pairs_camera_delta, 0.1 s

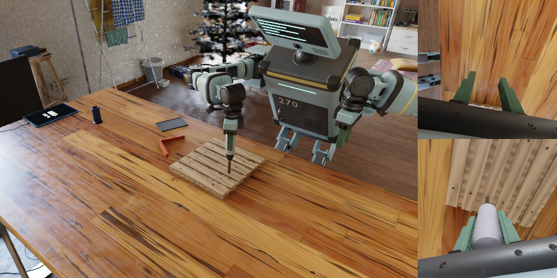R 82 19 1209, 0 85 53, 15 -52 84, 37. L 439 7 1040, -1 85 53, -63 41 -66, 41. Base. Camera 818, 1 -85 -53

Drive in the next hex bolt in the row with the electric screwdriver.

R: position x=-1 y=+6 z=+4 rotation rx=+0.1 ry=+0.1 rz=-0.2 grip=-10 | L: position x=+0 y=+0 z=+0 rotation rx=-0.1 ry=+0.0 rz=-0.1 | base forward=+0 left=+0 turn_left=+0.0
